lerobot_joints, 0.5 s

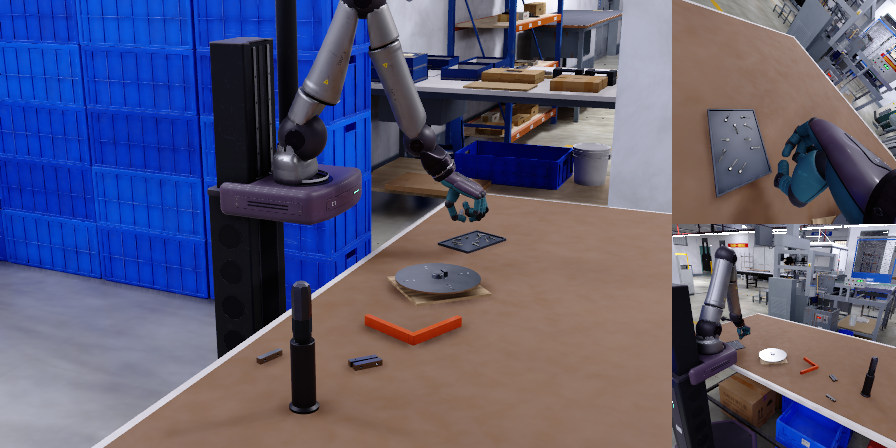R joints -8 25 14 134 11 -17 -16, 417 157 69, 2 0 -100, 92 39 1, 0, tips 17 37 106, 18 57 108, 6 43 74, -10 40 66, -21 39 60. Torso joints 629. Base. Camera 1031 -1799 682, -42 86 -29, 90 44 -1
{"j1.pos": -8.4, "j2.pos": 25.4, "j3.pos": 13.7, "j4.pos": 134.2, "j5.pos": 11.3, "j6.pos": -17.2, "j7.pos": -16.1, "grip.pos": 0, "thumb_x.pos": 17.3, "thumb_y.pos": 36.6, "thumb_z.pos": 106.5, "index_x.pos": 18.4, "index_y.pos": 57.1, "index_z.pos": 107.9, "middle_x.pos": 6.3, "middle_y.pos": 43.3, "middle_z.pos": 74.2, "ring_x.pos": -10.2, "ring_y.pos": 40.3, "ring_z.pos": 66.1, "little_x.pos": -21.0, "little_y.pos": 38.9, "little_z.pos": 59.7, "t1.pos": 629.4, "forward.pos": 0.0, "left.pos": 0.0, "turn_left.pos": 0.0}

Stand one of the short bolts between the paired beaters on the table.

{"j1.pos": 8.6, "j2.pos": 33.9, "j3.pos": 30.1, "j4.pos": 130.8, "j5.pos": -13.1, "j6.pos": -19.1, "j7.pos": -12.4, "grip.pos": 0, "thumb_x.pos": 17.3, "thumb_y.pos": 36.7, "thumb_z.pos": 106.4, "index_x.pos": 18.0, "index_y.pos": 57.5, "index_z.pos": 107.9, "middle_x.pos": 6.2, "middle_y.pos": 43.3, "middle_z.pos": 74.2, "ring_x.pos": -10.2, "ring_y.pos": 40.3, "ring_z.pos": 66.2, "little_x.pos": -20.6, "little_y.pos": 38.9, "little_z.pos": 59.1, "t1.pos": 629.4, "forward.pos": 0.1, "left.pos": 0.1, "turn_left.pos": 0.0}
